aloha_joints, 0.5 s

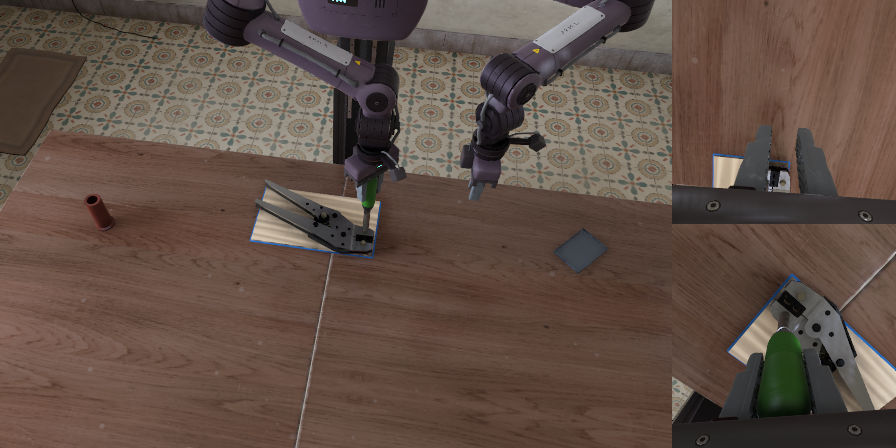R joints 97 -3 -113 87 -67 8 135, 417 71 193, 0 0 -100, 71 -71 0, 31. L joints 105 63 -110 113 -81 3 51, 429 289 256, 0 0 -100, 100 3 0, 20. Torso joints 816. Base. Camera 1205 103 1170, -58 -8 -81, -15 99 1
[1.826, 1.101, -1.927, 1.977, -1.405, 0.054, 0.893, 0.18, 1.693, -0.045, -1.967, 1.526, -1.173, 0.136, 2.357, 0.28, 0.816, 0.000, 0.000, 0.000]

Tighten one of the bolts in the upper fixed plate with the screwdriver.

[1.826, 1.101, -1.927, 1.978, -1.405, 0.054, 0.893, 0.18, 1.687, -0.040, -1.970, 1.524, -1.166, 0.131, 2.353, 0.00, 0.816, 0.000, 0.000, 0.000]
